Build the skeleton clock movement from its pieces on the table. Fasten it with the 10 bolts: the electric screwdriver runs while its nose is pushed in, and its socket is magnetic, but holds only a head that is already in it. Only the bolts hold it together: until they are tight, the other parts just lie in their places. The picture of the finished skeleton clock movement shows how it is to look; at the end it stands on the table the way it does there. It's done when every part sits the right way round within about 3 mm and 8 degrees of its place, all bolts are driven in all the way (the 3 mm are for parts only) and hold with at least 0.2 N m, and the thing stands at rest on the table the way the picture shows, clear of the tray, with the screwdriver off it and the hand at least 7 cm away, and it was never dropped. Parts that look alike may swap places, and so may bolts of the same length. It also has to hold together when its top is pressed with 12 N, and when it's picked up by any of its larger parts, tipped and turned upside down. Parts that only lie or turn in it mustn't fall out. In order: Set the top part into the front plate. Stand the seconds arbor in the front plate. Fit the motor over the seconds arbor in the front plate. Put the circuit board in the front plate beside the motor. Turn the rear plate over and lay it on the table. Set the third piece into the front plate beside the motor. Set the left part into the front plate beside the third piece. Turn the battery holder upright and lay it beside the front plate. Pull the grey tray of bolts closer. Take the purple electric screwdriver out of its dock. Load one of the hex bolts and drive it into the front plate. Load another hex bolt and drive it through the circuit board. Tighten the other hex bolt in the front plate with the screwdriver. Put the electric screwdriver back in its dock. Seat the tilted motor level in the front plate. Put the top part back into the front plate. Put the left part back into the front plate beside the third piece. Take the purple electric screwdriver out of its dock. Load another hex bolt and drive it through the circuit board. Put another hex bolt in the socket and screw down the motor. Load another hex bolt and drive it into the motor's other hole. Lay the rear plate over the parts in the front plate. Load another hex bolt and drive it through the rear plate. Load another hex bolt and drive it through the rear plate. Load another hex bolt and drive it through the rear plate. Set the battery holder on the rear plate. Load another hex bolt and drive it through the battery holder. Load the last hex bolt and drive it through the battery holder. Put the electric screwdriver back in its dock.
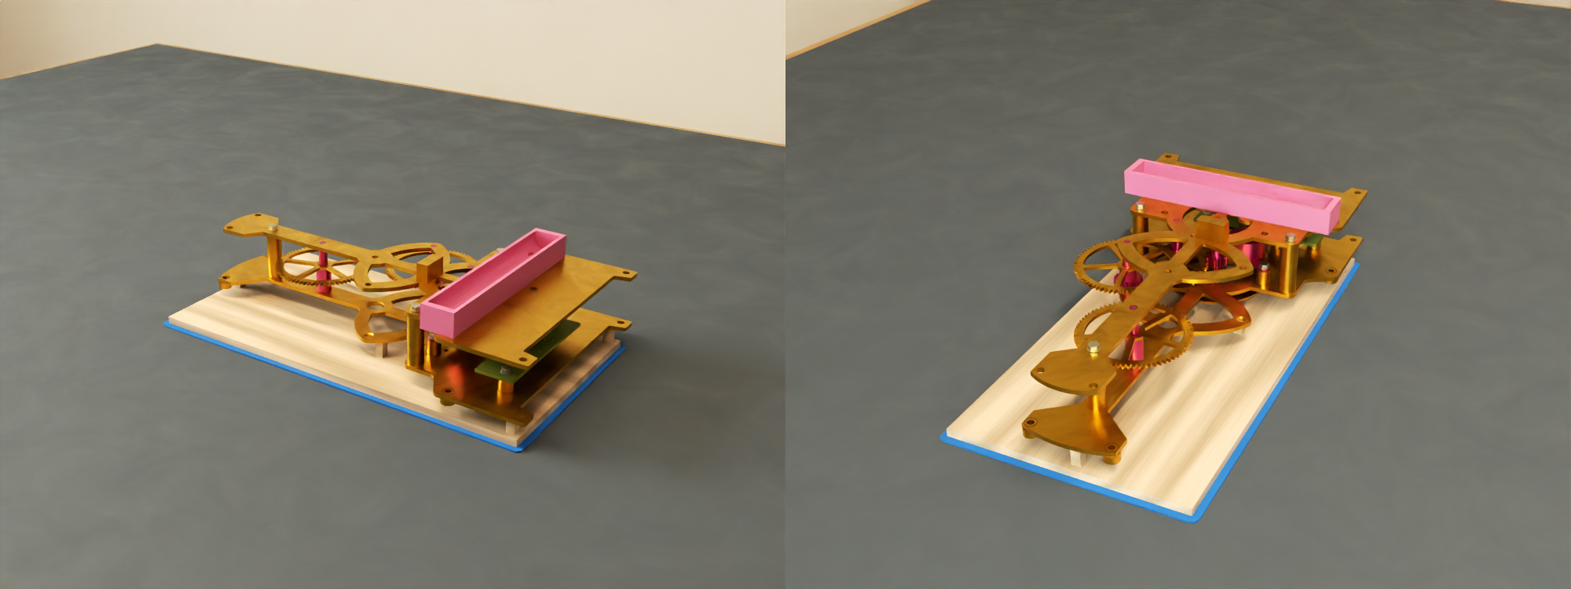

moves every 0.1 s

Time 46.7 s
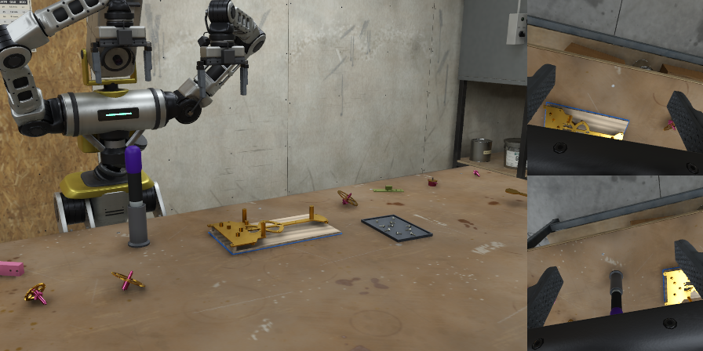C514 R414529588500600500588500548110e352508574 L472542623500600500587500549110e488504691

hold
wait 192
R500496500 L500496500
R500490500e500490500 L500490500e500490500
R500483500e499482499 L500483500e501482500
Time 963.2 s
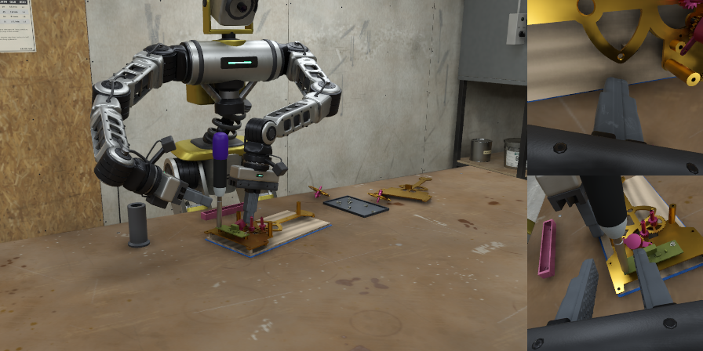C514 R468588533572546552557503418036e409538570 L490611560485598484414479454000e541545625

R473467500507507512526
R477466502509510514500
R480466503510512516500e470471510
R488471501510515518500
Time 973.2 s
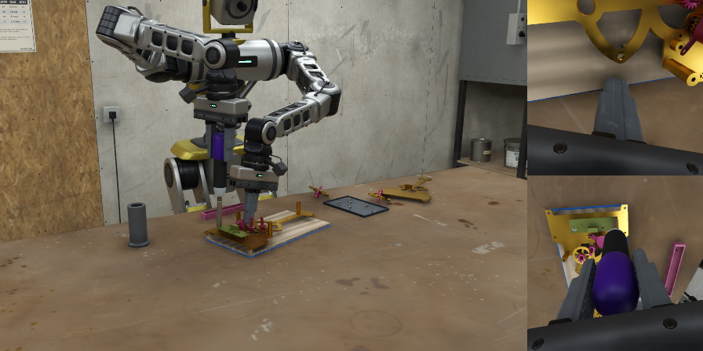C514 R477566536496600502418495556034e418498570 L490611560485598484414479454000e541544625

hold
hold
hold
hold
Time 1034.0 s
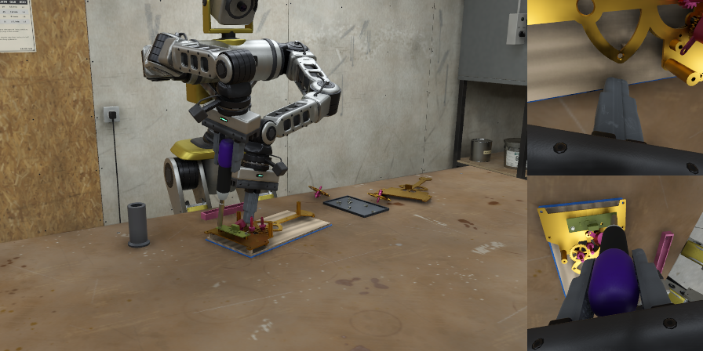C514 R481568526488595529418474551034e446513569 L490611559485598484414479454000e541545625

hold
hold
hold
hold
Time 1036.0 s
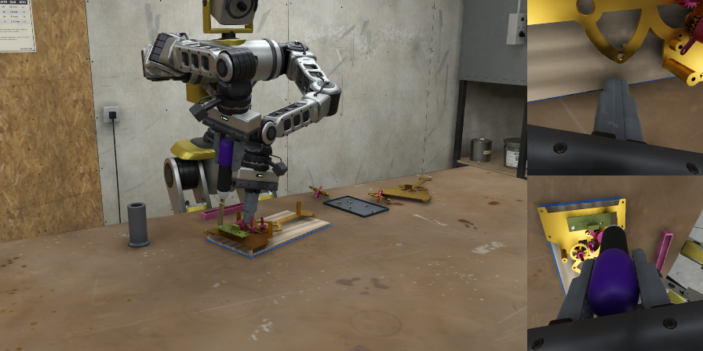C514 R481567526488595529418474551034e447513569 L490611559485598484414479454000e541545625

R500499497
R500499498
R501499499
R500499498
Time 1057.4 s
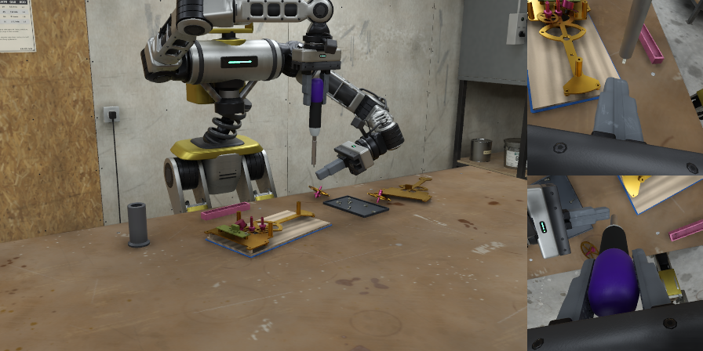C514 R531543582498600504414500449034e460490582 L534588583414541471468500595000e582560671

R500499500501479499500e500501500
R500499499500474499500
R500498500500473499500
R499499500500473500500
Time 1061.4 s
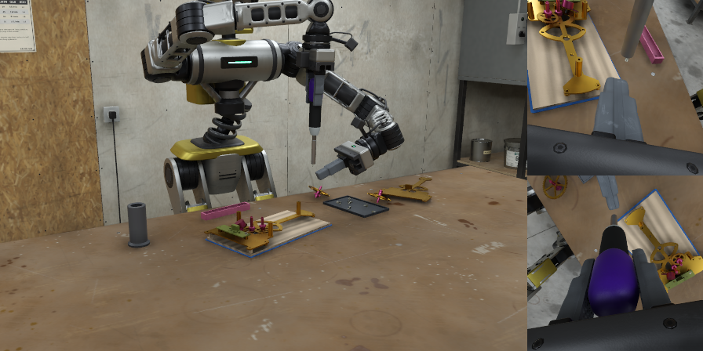C514 R530543581497600502532503405034e460495579 L533588583414541471468500595000e582560671

hold
hold
hold
hold
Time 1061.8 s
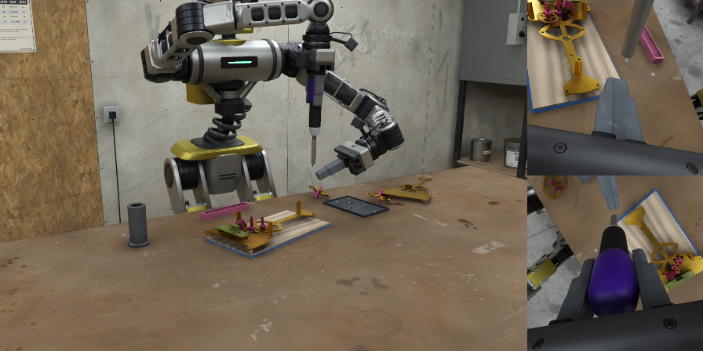C514 R530543581497600502532503405034e460495579 L533588583414541471468500595000e582560671

hold
hold
hold
hold
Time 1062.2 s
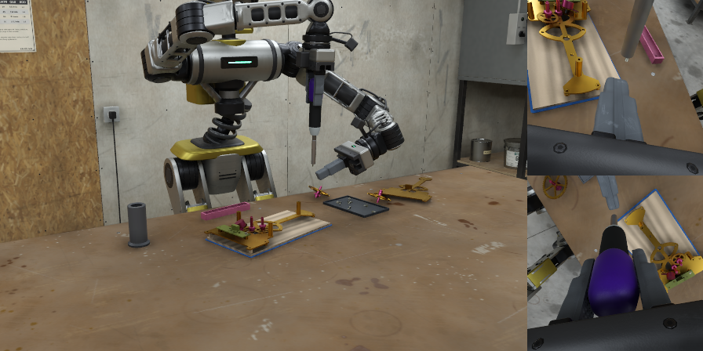C514 R530543581497600502532503405034e460495579 L533588583414541471468500595000e582560671

hold
hold
hold
hold
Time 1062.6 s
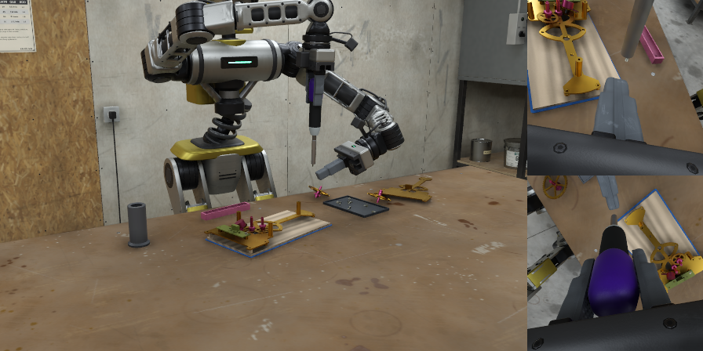C514 R530543581497600502532503405034e460495579 L533588583414541471468500595000e582560671

hold
hold
hold
hold
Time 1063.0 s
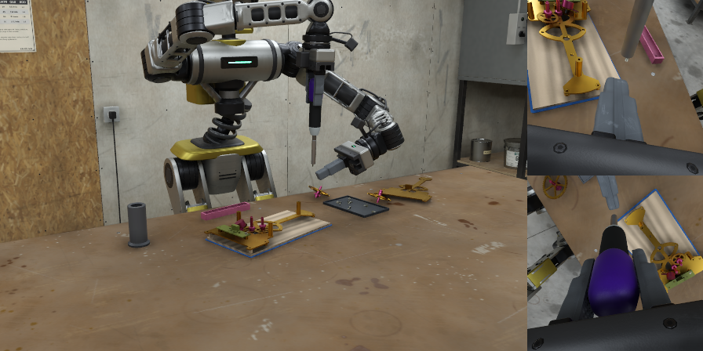C514 R530543581497600502532503405034e460495579 L533588583414541471468500595000e582560671

hold
hold
hold
hold
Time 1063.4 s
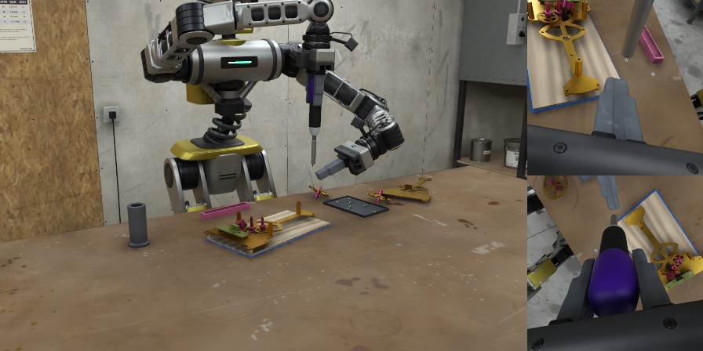C514 R530543581497600502532503405034e460495579 L533588583414541471468500595000e582560671

hold
L500499500499500500516
L500498501498500504500
L501496501497500509500
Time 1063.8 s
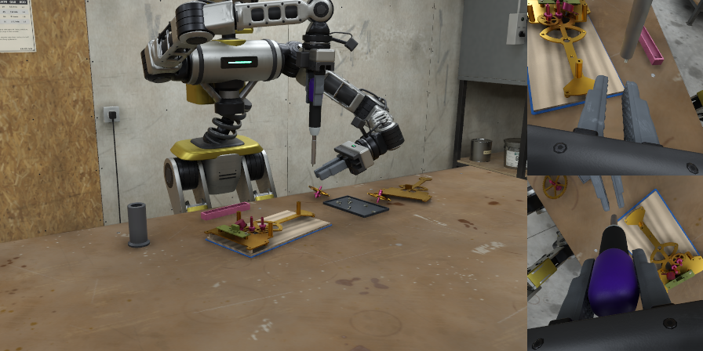C514 R530543581497600502532503405034e460495579 L533588583413539470468500595016e582561672

L502495501496500513500
L502494501495500516500
L502494502494500516500
L502494502495500515500
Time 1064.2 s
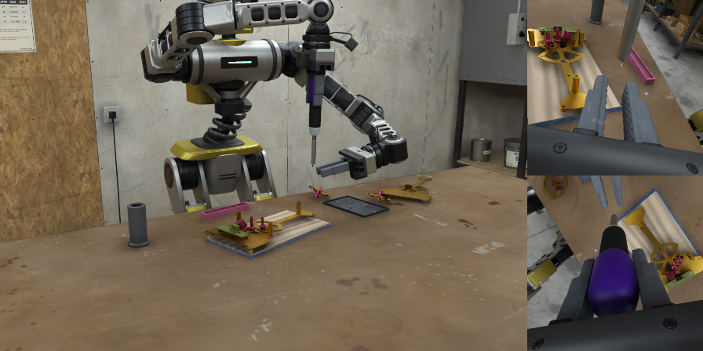C514 R530543581497600502532503405034e460495579 L535586584407517468468500595016e579566672

L500494501496500513500
L498495500496500510500
L494496499498500506500
L491498498
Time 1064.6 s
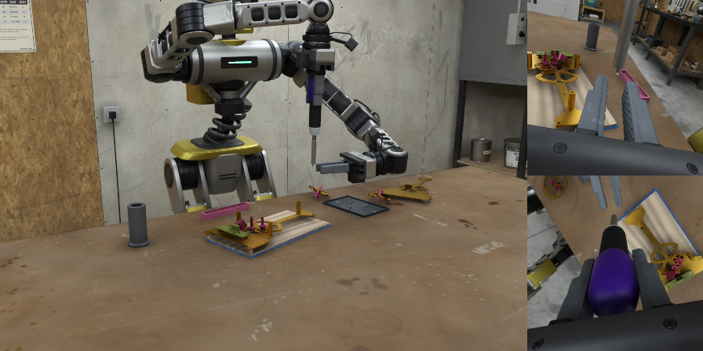C514 R530543581496600502532503405034e460495579 L534583584405501468468500595016e575570672

L493498498
L497500499500500500500
hold
L500500500
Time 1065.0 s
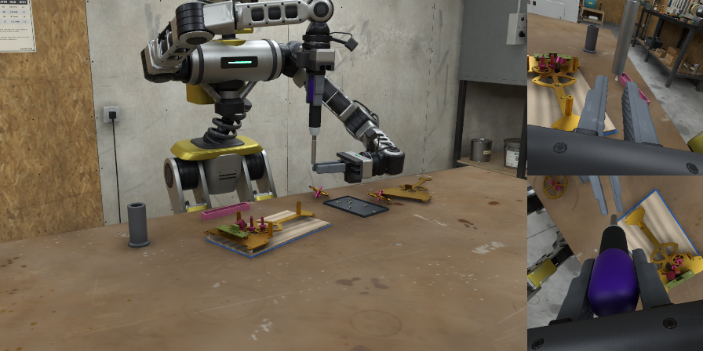C514 R530543581497600502532503405034e460495579 L532583583405500468468500595016e575570671

hold
hold
hold
hold
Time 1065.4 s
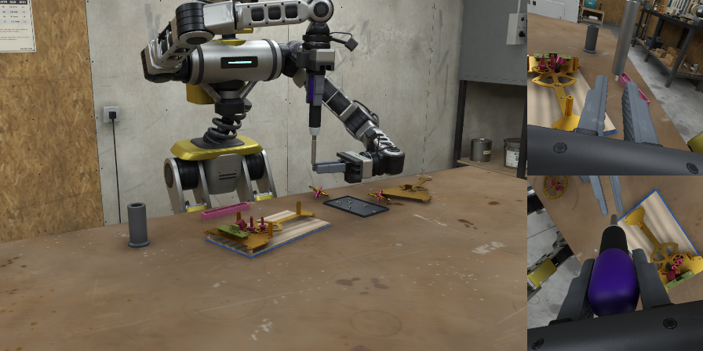C514 R530543581497600502532503405034e460495579 L532583583405500468468500595016e575570671

hold
hold
hold
hold
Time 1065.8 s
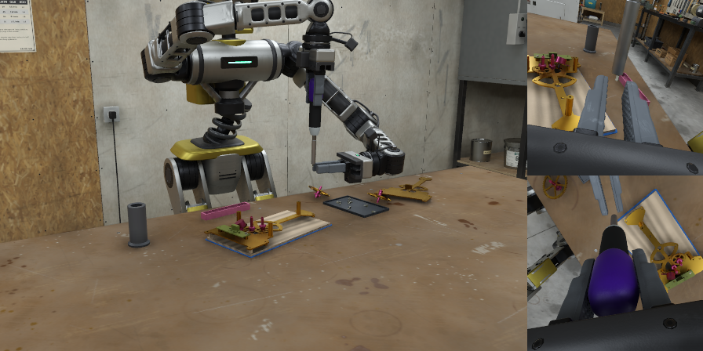C514 R530543581497600502532503405034e460495579 L532583583405500468468500595016e575570671

hold
hold
hold
hold
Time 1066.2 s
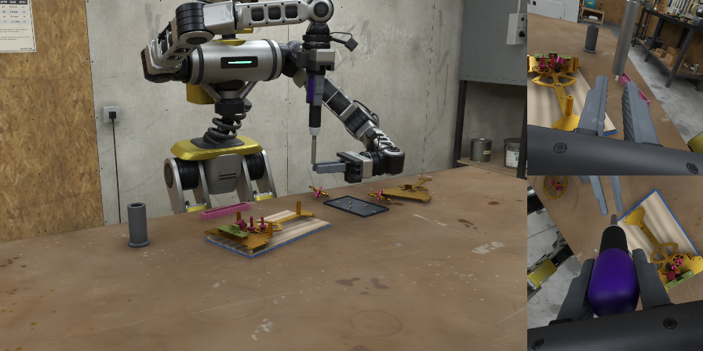C514 R530543581497600502532503405034e460495579 L532583583405500468468500595016e575570671

hold
hold
hold
hold
hold
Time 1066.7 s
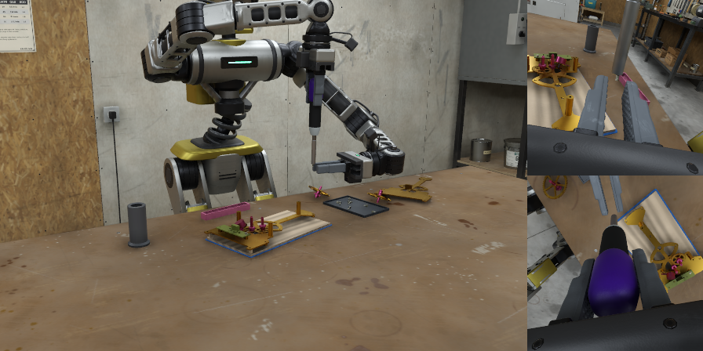C514 R530543581497600502532503405034e460495579 L532583583405500468468500595016e575570671

hold
hold
hold
hold
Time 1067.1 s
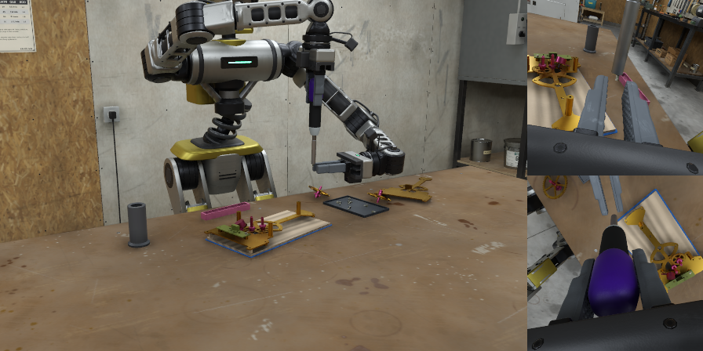C514 R530543581497600502532503405034e460495579 L532583583405500468468500595016e575570671

hold
hold
hold
hold
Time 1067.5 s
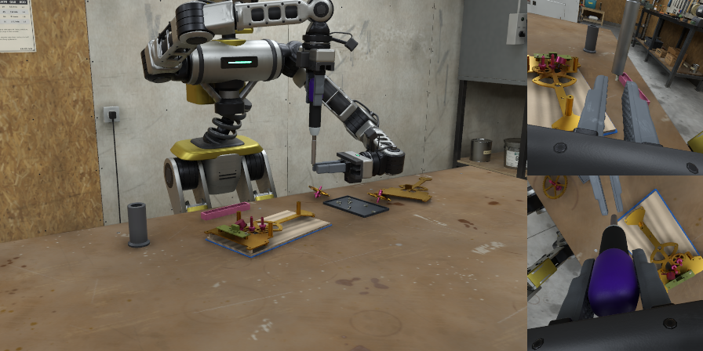C514 R530543581497600502532503405034e460495579 L532583583405500468468500595016e575570671

hold
hold
hold
hold
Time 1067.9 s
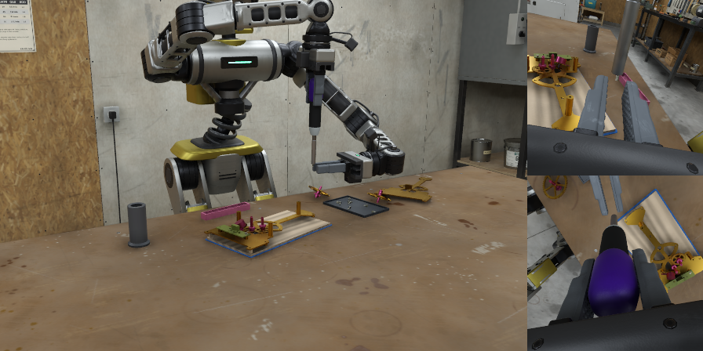C514 R530543581497600502532503405034e460495579 L532583583405500468468500595016e575570671

hold
hold
hold
hold
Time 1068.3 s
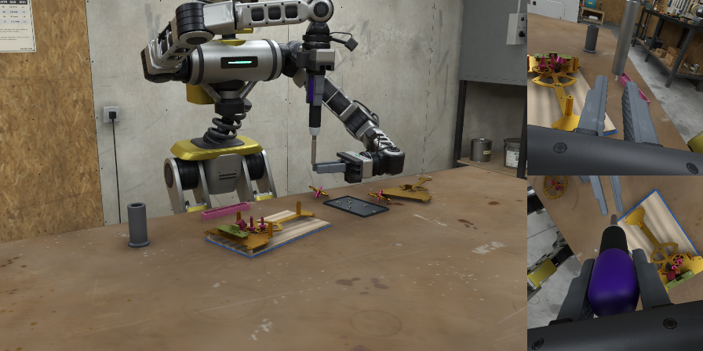C514 R530543581497600502532503405034e460495579 L532583583405500468468500595016e575570671

hold
hold
hold
hold
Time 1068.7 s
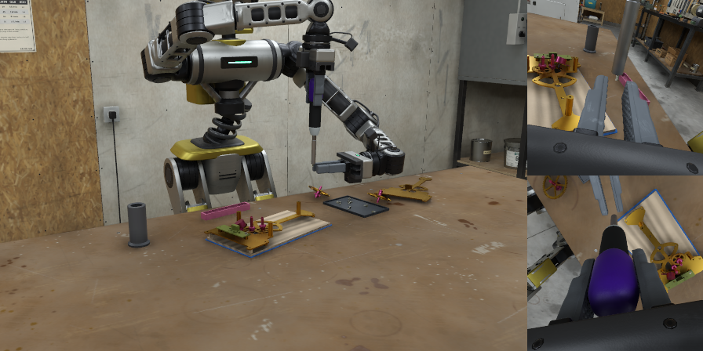C514 R530543581497600502532503405034e460495579 L532583583405500468468500595016e575570671

hold
hold
hold
hold
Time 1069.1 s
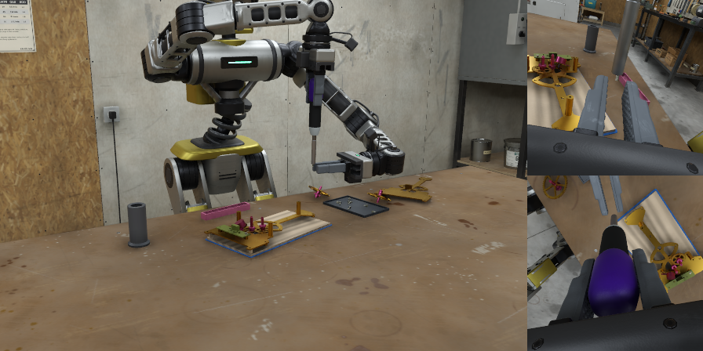C514 R530543581497600502532503405034e460495579 L532583583405500468468500595016e575570671

hold
hold
hold
L497499499
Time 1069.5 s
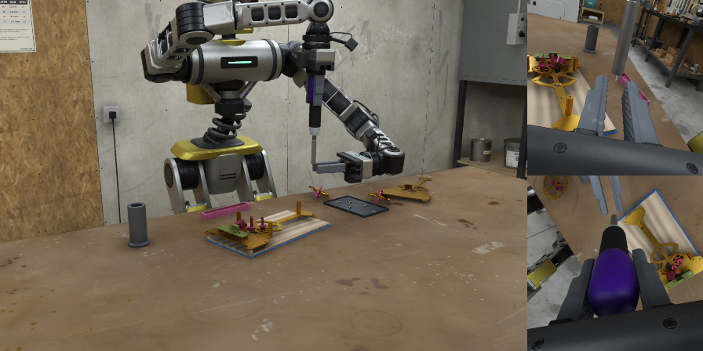C514 R530543581497600502532503405034e460495579 L532583583405500468468500595016e575570671

L493499498
L492499498
L493499498
hold
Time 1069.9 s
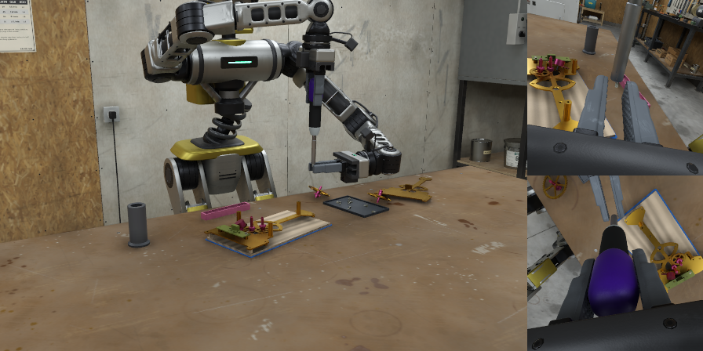C514 R530543581496600502532503405034e460495579 L529583582405500468468500595016e574571671

hold
L500500500500500500484
hold
hold
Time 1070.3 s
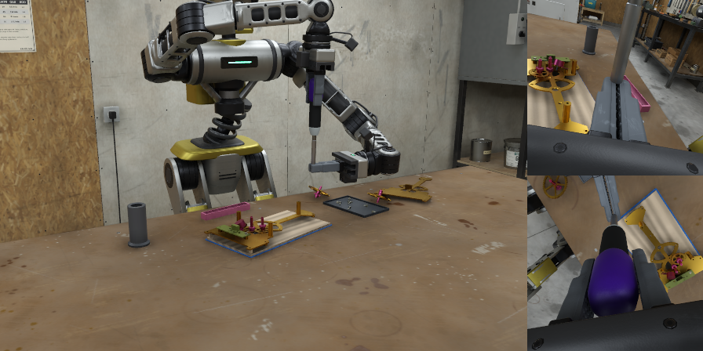C514 R530543581496600501532502405034e460495580 L529583582405500468468499595003e574571671

L500500500499500500500
hold
L499499500
hold
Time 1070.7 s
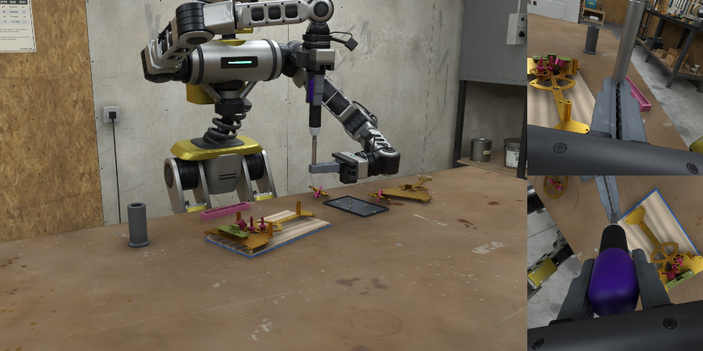C514 R530542581496600502532503405034e460495579 L529583582405500467467500595002e574571671

hold
hold
hold
hold
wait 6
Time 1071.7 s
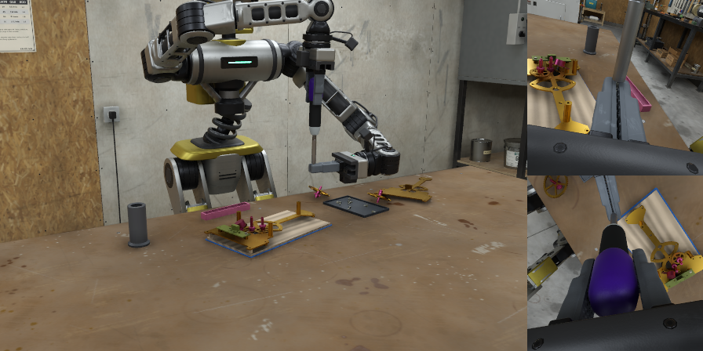C514 R530542581496600502532503405034e460495580 L529583582405500468468500595001e574571671

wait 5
R500500500
R500499500
R500498500
R500497500
R500497500500500499500
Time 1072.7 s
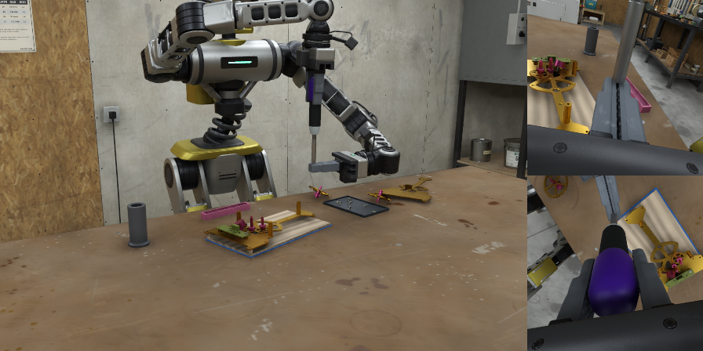C514 R530542581496600502532503405034e460495580 L529582582405500468468500595001e574571671

hold
hold
hold
hold
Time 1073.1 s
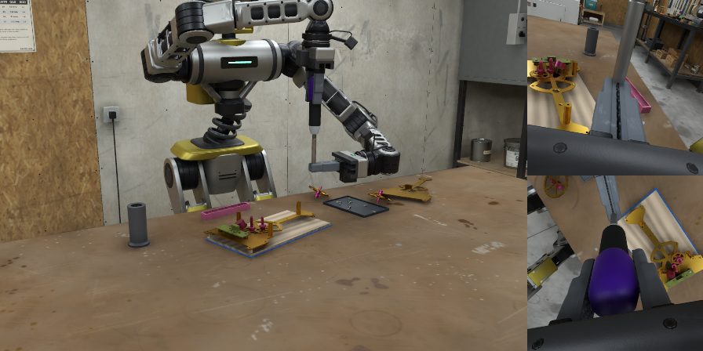C514 R530542581496600502532503405034e460495580 L529582582405500468468500595001e574571671

hold
hold
hold
hold
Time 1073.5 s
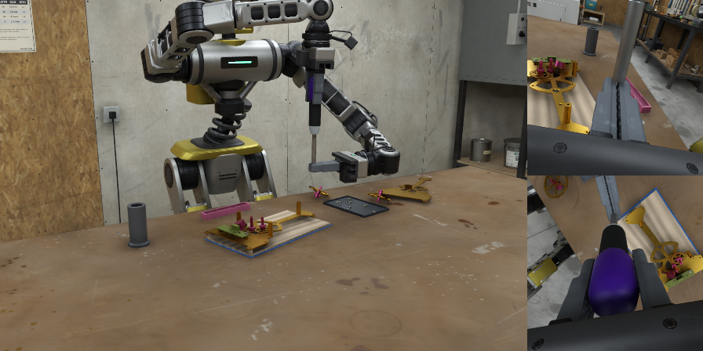C514 R530542581496600502532503405034e460495580 L529582582405500468468500595001e574571671

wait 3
R500497500
R500496500
R500495500
R501495500
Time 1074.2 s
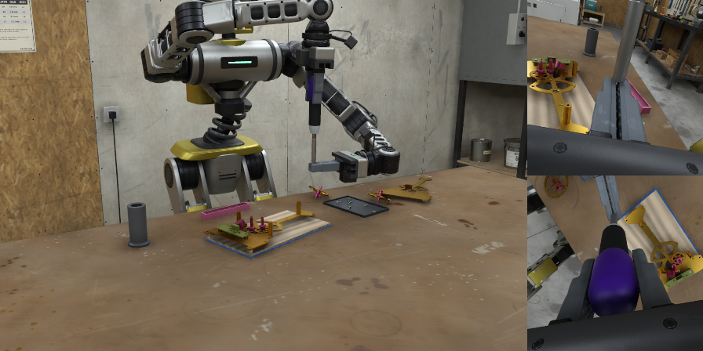C514 R530541581496600502532503405034e460494580 L529582582405500468468500595002e574571671

hold
R500499501
hold
hold
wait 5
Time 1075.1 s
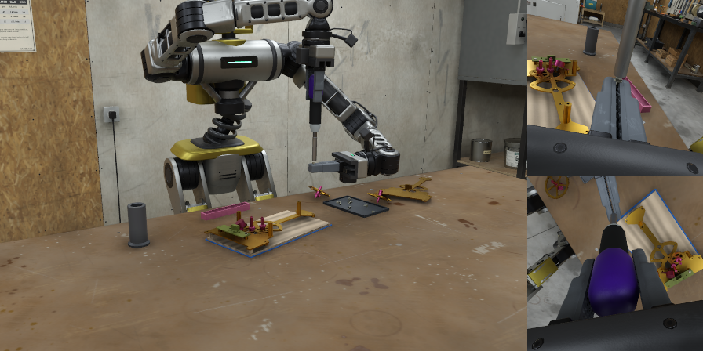C514 R530541581497600502532503405034e460494580 L529583582405500468468500595002e574571671

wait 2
R500498500
hold
R500497500
R500497500
R500497500
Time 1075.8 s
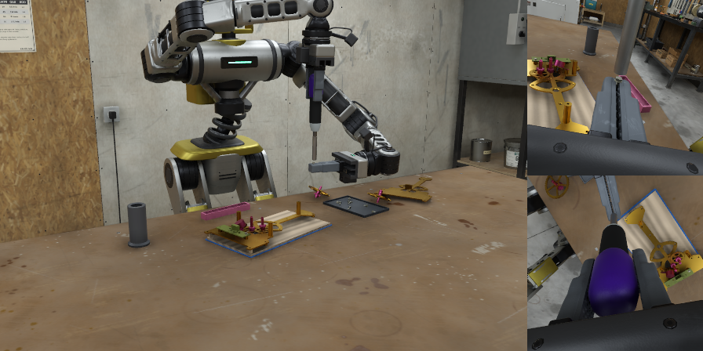C514 R530540581497600502532503405034e460494580 L529583582405500468468500595002e574571671

hold
hold
hold
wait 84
R500499501500504500500 L500501500
